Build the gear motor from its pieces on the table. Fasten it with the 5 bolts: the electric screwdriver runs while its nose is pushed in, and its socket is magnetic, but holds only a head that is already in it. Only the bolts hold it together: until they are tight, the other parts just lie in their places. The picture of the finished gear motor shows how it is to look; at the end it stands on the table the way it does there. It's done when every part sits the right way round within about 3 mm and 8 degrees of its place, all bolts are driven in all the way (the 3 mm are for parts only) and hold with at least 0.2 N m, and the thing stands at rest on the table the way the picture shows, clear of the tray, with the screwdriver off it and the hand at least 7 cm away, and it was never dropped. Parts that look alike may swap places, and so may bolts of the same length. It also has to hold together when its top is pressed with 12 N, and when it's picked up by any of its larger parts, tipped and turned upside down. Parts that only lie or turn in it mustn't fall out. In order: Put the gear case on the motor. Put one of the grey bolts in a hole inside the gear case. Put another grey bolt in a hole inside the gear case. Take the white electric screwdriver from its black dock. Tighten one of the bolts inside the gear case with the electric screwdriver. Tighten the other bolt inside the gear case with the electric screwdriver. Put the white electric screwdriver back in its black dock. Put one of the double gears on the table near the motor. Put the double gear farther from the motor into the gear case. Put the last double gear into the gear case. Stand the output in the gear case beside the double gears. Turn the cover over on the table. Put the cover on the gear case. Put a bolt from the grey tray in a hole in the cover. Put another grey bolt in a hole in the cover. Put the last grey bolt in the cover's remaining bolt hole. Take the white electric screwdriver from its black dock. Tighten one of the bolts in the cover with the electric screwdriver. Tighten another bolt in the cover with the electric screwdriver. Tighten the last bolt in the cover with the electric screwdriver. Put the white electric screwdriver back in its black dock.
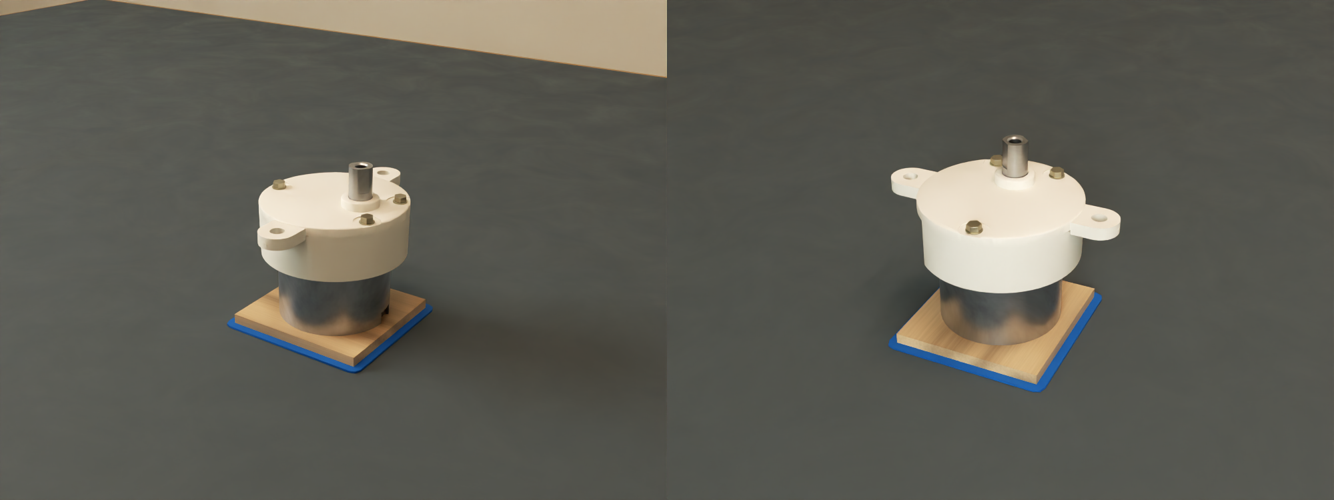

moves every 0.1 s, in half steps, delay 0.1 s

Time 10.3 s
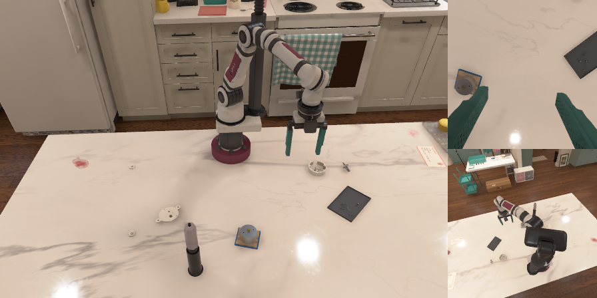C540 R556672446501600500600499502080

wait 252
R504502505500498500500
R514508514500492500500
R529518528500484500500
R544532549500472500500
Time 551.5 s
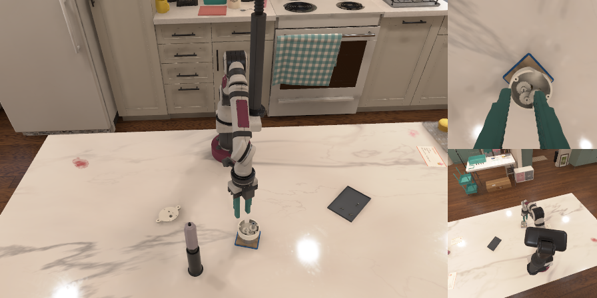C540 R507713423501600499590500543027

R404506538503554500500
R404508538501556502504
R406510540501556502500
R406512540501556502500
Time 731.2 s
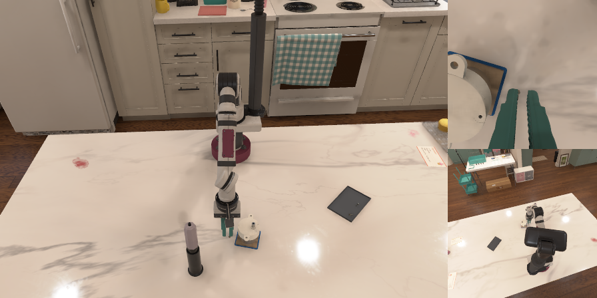C540 R497737420500600500400500502011

R507526499
R504522499
R501516502
R500510503
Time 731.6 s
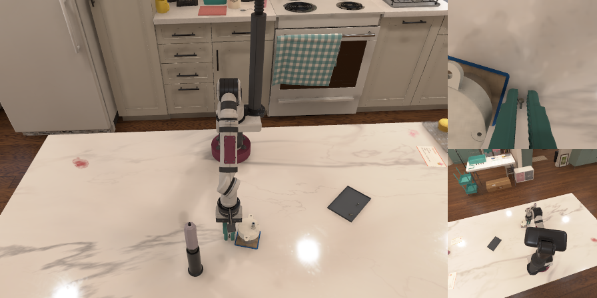C540 R498742420500600500400500502011

hold
R500506503500500500489
hold
hold
hold
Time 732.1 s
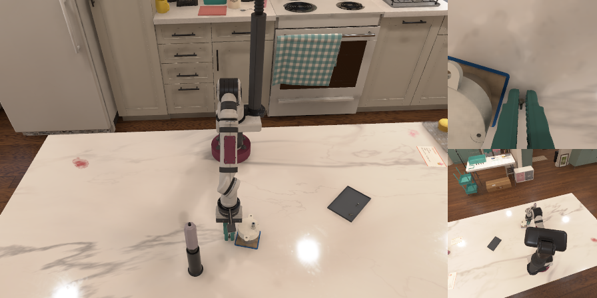C540 R498742420500600500400500502006

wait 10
R500502503
R497496503
R494480502
R490460501
R488444502
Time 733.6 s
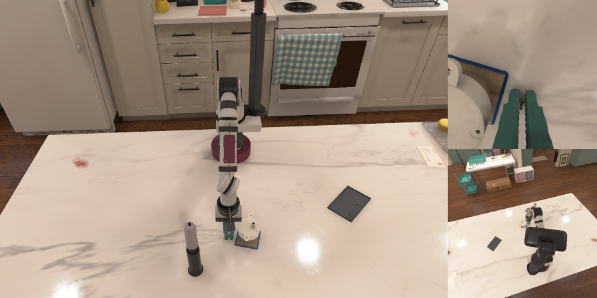C540 R498741420500600500400500502006

R488436502
R490434501
R492434499497498497500
R496442498492492494500
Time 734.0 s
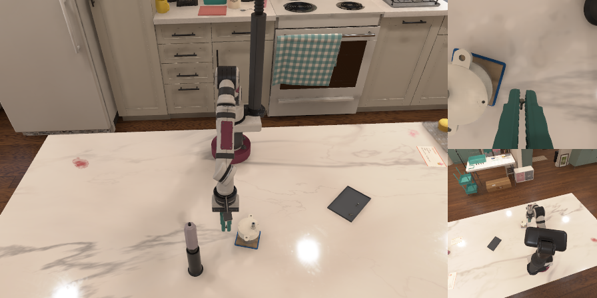C540 R495728420500600499400500502006

R501450494485484489500
R508462494477476482500
R512472495470470476500
R515480496464468473500
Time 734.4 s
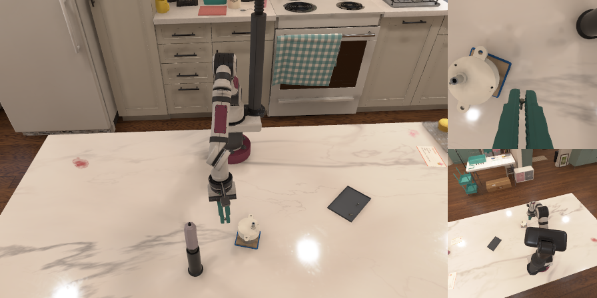C540 R495718420508599490401507492006

R515484496461466472500
R516486497460464471500
R516488497460464471500
R517488499460464471500
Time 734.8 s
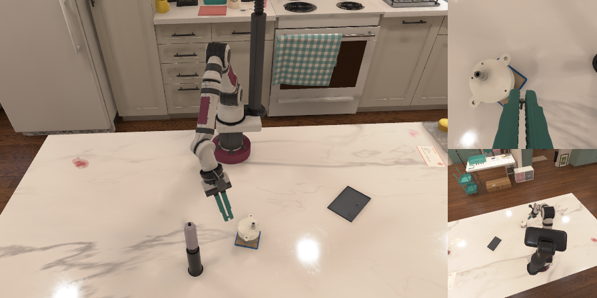C540 R498714419531590469408520465006

R517490499460464471500
R517490499460462471500
R517492499460462471500
R516494500459464469500
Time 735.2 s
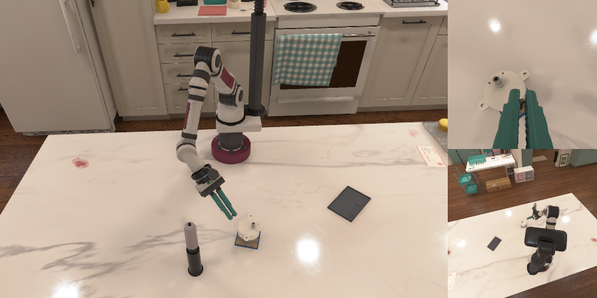C540 R502712419557571458425523438006

R515494503459464469500
R515498506460464471500
R515500508461464472500
R513506510465468474500
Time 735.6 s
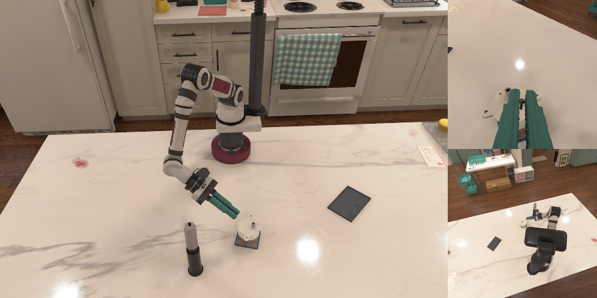C540 R505711419580545459448516416006

R512514508471472477500
R509524505477480482500
R505534503485486489500
R501532502492494494500
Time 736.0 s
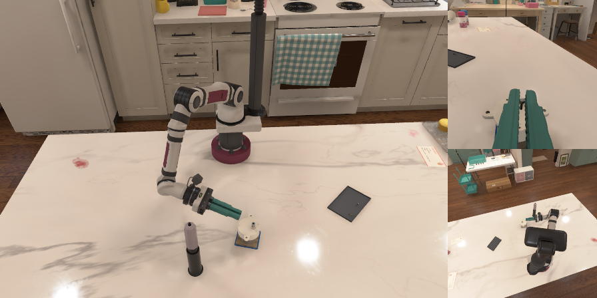C540 R507714421592523470468503405006

R500524500
R500514500
R500506500501500502500
hold
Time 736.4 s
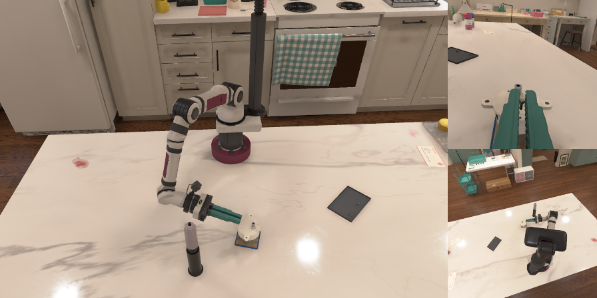C540 R507719421594519471471501404006

hold
hold
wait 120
R498502501
R498508501
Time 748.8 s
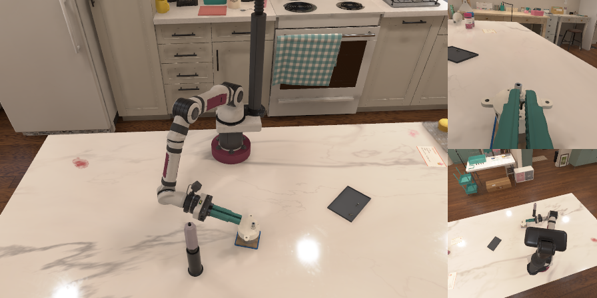C540 R507719421594520472471501404006

R497510500
R499508498
R500506500
R500506500
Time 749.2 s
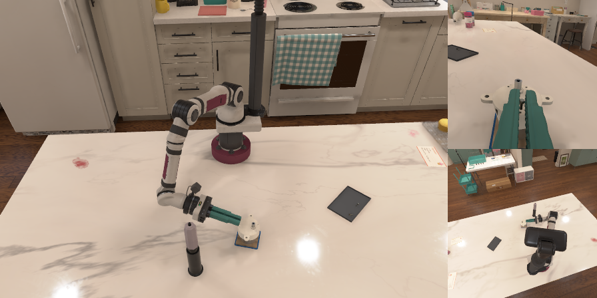C540 R507721421594520472471501404006

R500506500
R500508500
R500508500
R498508501
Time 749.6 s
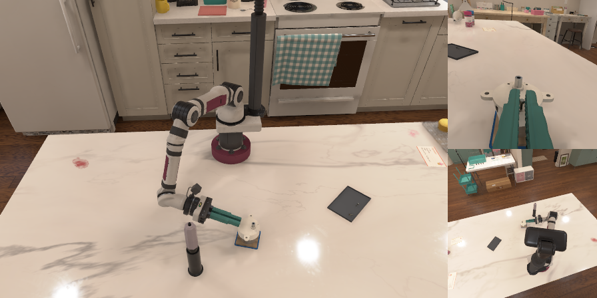C540 R507722421594520472471501404006

hold
hold
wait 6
R500504500
R501500502
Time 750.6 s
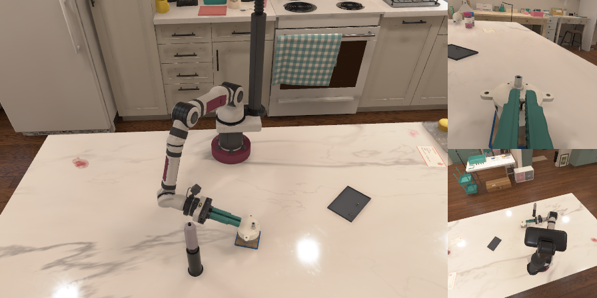C540 R507722421594519472471501404006

R501498502
R502496499
R502498499
hold
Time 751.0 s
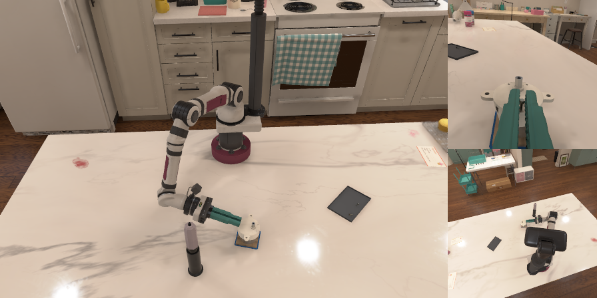C540 R507722421594520472471501404006

R500502500
R499504498
R499506498
R500508500
hold
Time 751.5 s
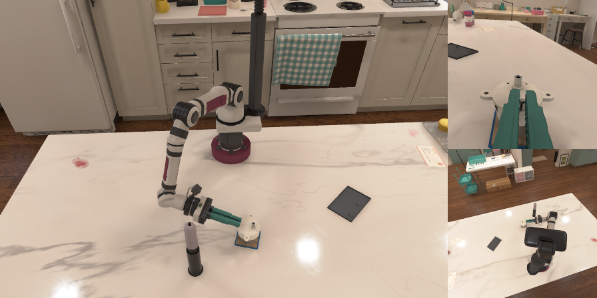C540 R507723421594520472471501404006

hold
hold
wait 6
R500502500
hold
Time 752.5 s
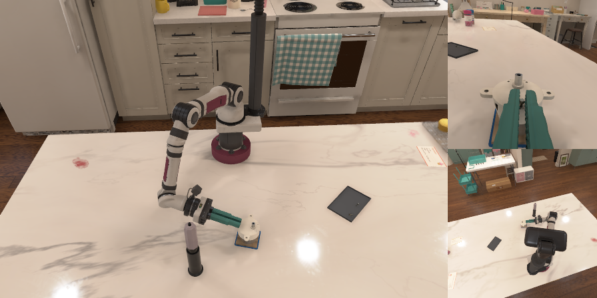C540 R507723421594520472471501404006

R500502500
hold
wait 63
R500500500500500500514
R500500500500500500507
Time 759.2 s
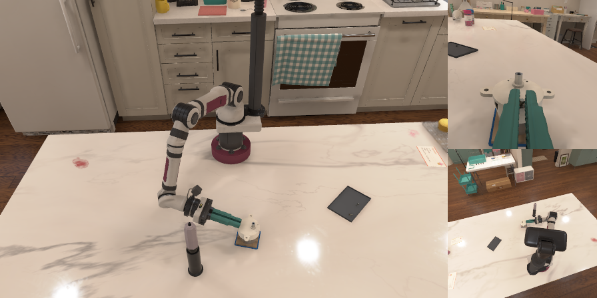C540 R507724421594520472471501404006

hold
hold
hold
hold
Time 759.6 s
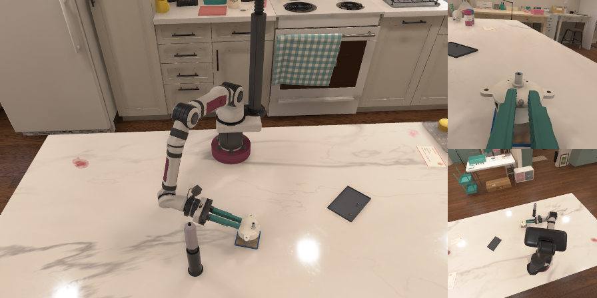C540 R507724421594520472471501404013

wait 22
R500498500
R501482502
R500462503
R500444500
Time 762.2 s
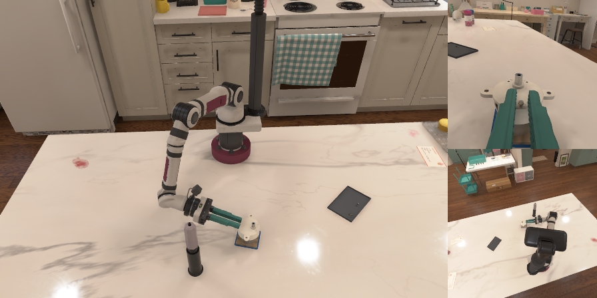C540 R507722421594520472471501404013

R499440498
R502458499
hold
hold
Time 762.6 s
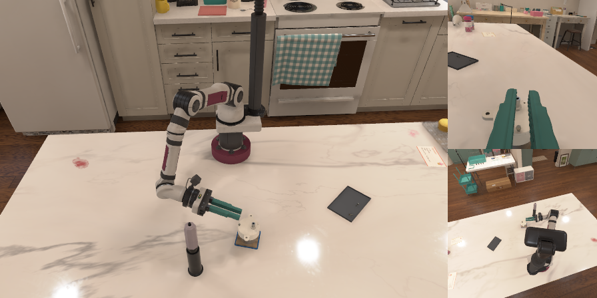C540 R507712421594520471470501404013

hold
hold
hold
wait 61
R504500502498496501500
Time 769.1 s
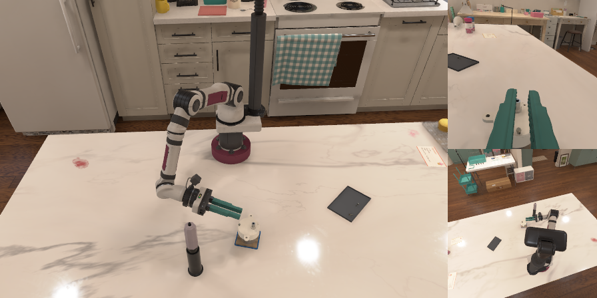C540 R508712421594520472471501404013

R516498507497490505500
R537498513493480511504
R562500524487466519500
R577502532484454524500
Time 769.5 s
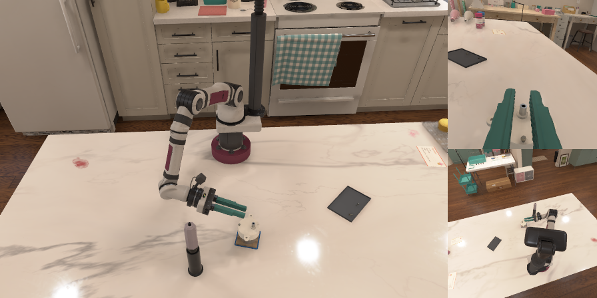C540 R513712423595524480480497402017

R583504537482448528500
R583504537479446528500
R585506536478446526500
R585506533476444525504
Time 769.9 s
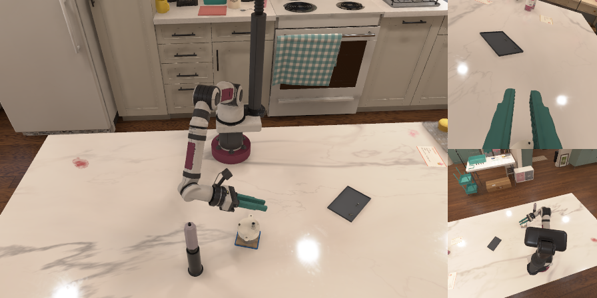C540 R530712430591541510518483403017

R582506530476446525500
R580510530475446523503
R580512530475446520500
R580514530473446520500
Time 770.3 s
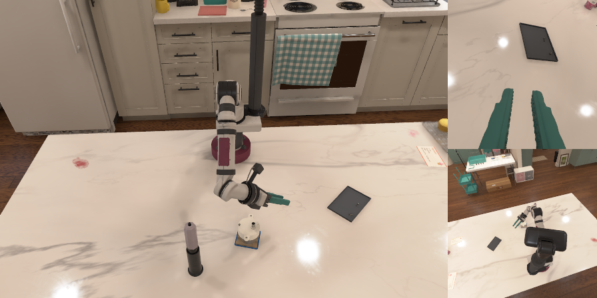C540 R547714436573559533557474422021

R581514529473448520500
R583514525471448519500
R582516520470448517505
R581518519469448516504
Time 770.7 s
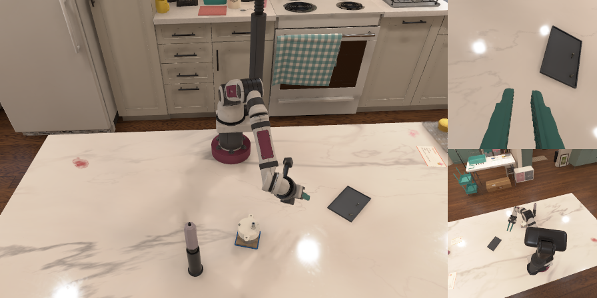C540 R564717442549576543585472455020

R581520519467448514500
R582522520466448513500
R587522524468448511500
R590522521466450510500
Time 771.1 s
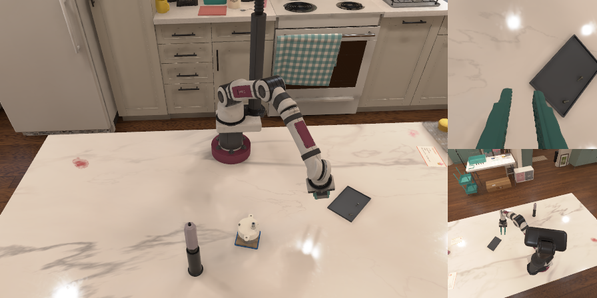C540 R580721446524589538597476496024

R591524515465450508500
R592524514462450508500
R592528514462450508500
R590532514465452505500
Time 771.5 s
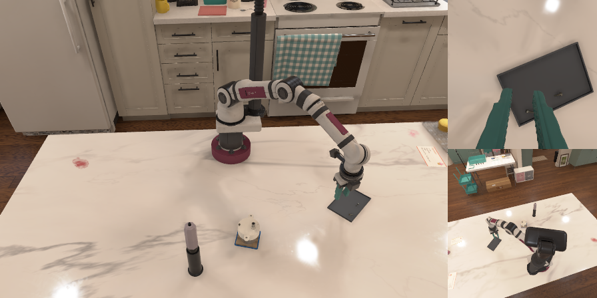C540 R599726450506598520593487535024

R583536512469458503500
R563536510474468501500
R536532506484482500500
R514522501
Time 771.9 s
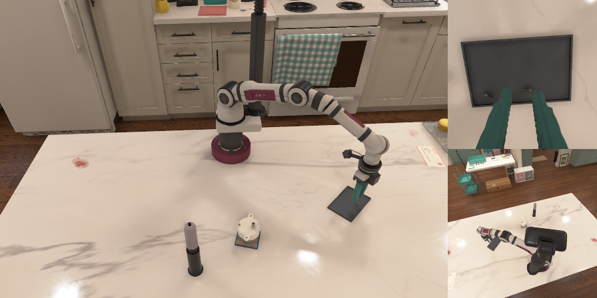C540 R614733453500600501579499561024

R502512499499500498500
hold
hold
hold
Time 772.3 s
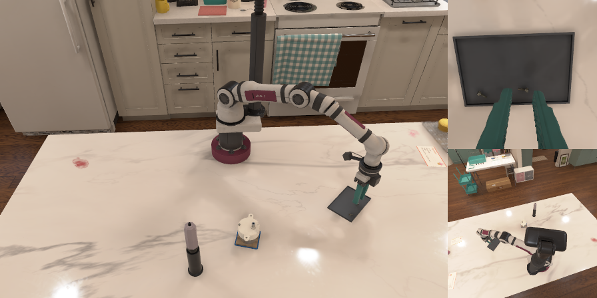C540 R615735453501600500579500562024

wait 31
R500500500500500500496
R500516500500498500500
R500536503500496500500
R500540503500496500500
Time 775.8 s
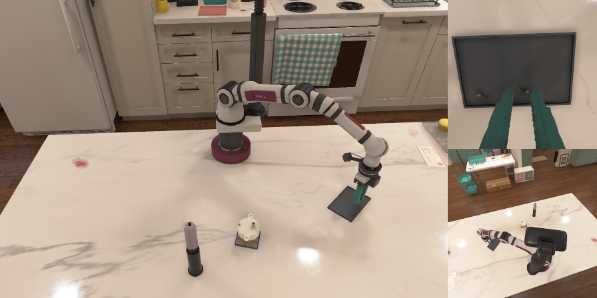C540 R615737453501600500578500562020

R500528503
R501514502
hold
R501506502500498500496
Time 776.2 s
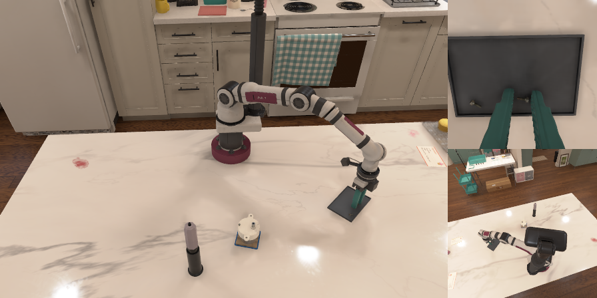C540 R615742453501600500578500563020

hold
R501506502500500500496
hold
R498506501500500500496
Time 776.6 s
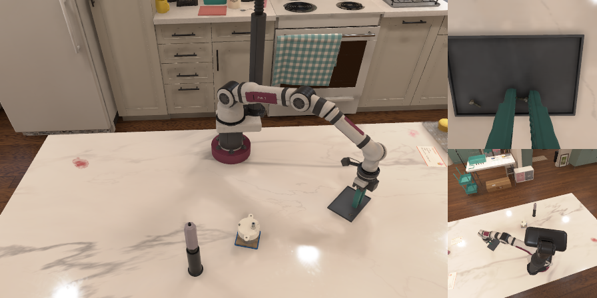C540 R615742453500600500577500564014

hold
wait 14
R498500501
R498492501
R498484504500488500500
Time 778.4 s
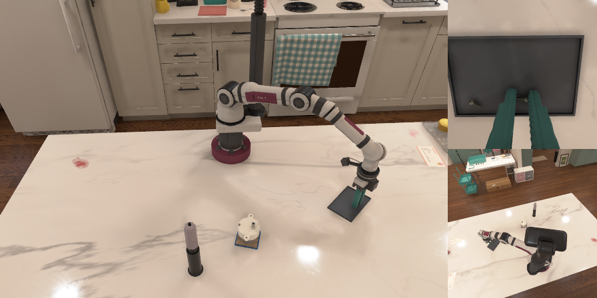C540 R615741454500600500577500564014

R495482507500472500500
R493484511500458500500
R492490512500450500500
R492494512500446500500
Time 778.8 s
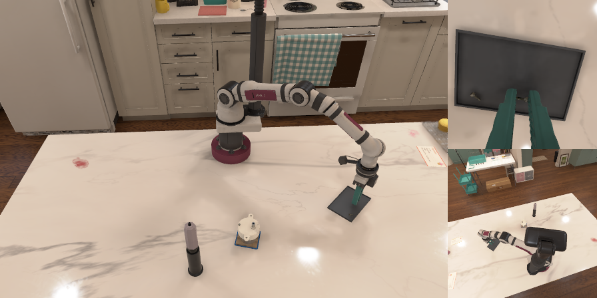C540 R614738455501600499562500579014

R492498512501444502500
R493502511501448502500
R494510508500454500500
R494514505500468500500
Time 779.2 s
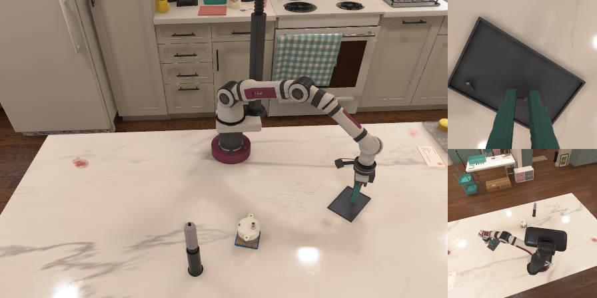C540 R612738457501600500528500596014

R495516504500480500500
R500514503500488500500
R501510502
hold
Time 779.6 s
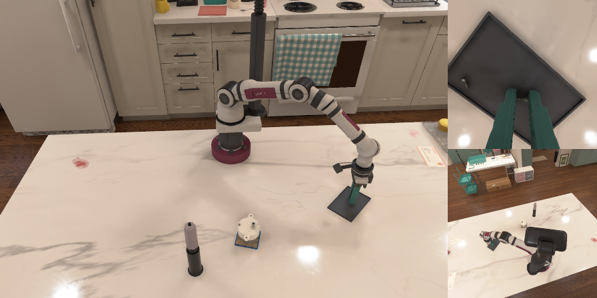C540 R612741458501600500514500599014

hold
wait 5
R500500500500500500514
R500500500500500500509
hold
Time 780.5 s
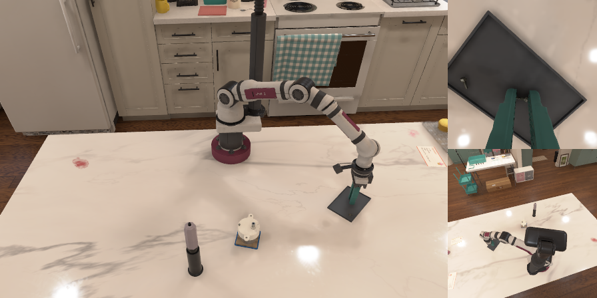C540 R612742458501600500515500599018

hold
hold
R500484500
R499460498
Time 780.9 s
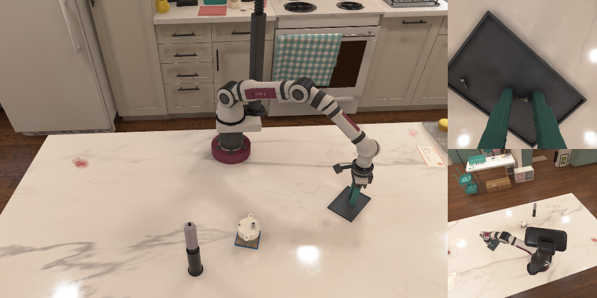C540 R612741458501600500515500599023

R499458498
R502476499
hold
R500500500
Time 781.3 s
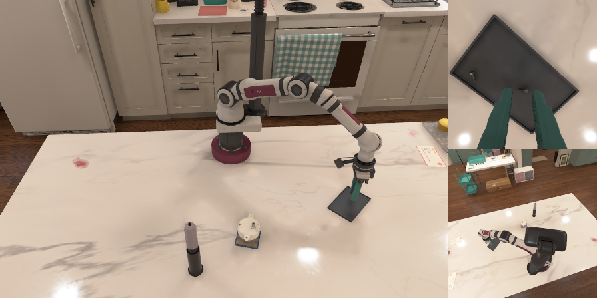C540 R612735458501600500515500599023

hold
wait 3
R500500500498500501500
R500498500497494505500
R497498500493486511503
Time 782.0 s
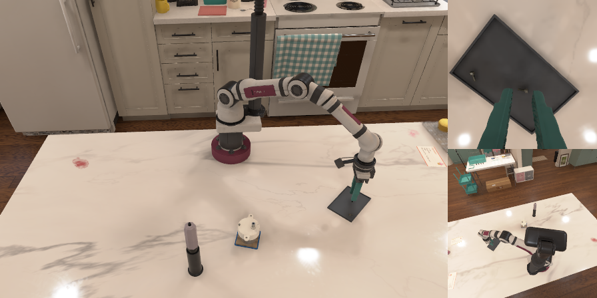C540 R612735458501600500515500599023

R496498501487476519500
R494500502481466527496
R496496501477460532500
R497494500476458533493
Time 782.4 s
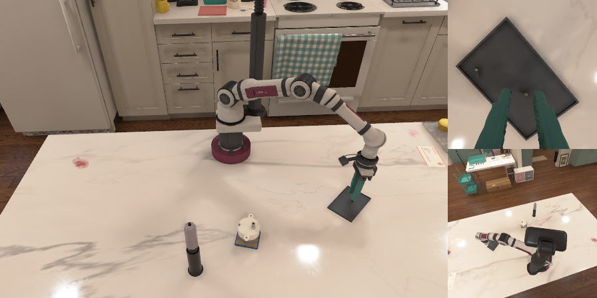C540 R611735458489599491498509600026

R497494500476458533500
R497496500476456533500
R497496500476456533500
R497494500476456533497
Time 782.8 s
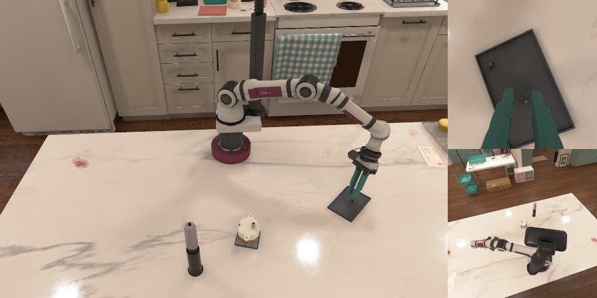C540 R610734458473591469465521591019

R499494498476458533500
R502494499476458533500
R503492500476458533500
R503492500476458533500
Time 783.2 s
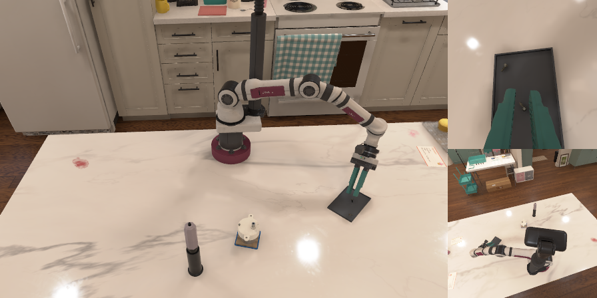C540 R610733458467577445435523572016

R504492502474458532500
R504494502474456532500
R504494502474456532500
R504496502476460530500
